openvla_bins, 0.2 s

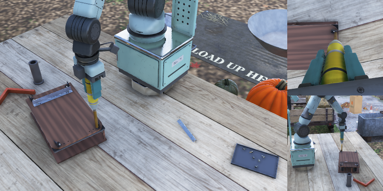R -163 -14 973, 0 75 66, 68 48 -55, 34. Camera 871, -1 -75 -66

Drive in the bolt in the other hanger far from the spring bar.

128 130 129 128 128 128 0
